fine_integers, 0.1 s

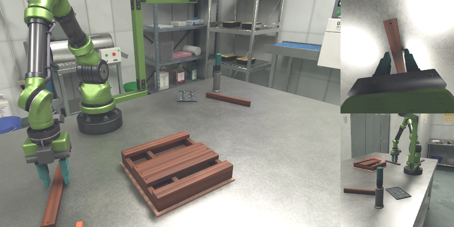R 265 -235 24, 0 0 -100, 41 91 0, 38. Camera 847 -312 432, -72 56 -41, 62 78 -2
26528,-23475,2407,-6541,-30709,-55,3840

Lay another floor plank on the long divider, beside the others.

26608,-23411,2307,-6555,-30707,-37,4540
